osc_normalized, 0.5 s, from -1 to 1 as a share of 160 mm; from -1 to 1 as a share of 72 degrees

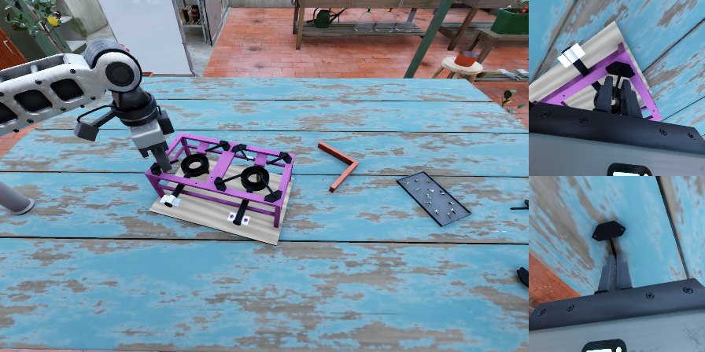R 220 -558 13, -1 0 -100, 94 -33 0, 2. L 450 224 113, 0 0 -100, 87 49 0, 14. Base. Head 0 50. Camera 117 0 461, 64 0 -77, 0 -100 0

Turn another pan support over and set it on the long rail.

[0.104, 0.275, 0.223, 0.122, -0.009, 0.066, 1.00, -0.044, -0.196, 0.173, -0.133, 0.021, 0.182, 0.63, 0.000, 0.000, 0.000, 0.000, 0.000]
